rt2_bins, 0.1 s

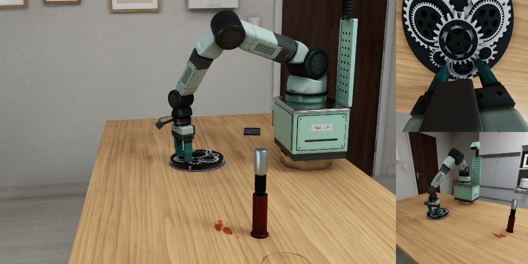R 466 -59 38, -2 -1 -100, -35 94 0, 70. Camera 613 1656 594, -11 -96 -26, -99 12 -2

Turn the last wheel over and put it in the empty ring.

0 128 128 128 129 128 128 60
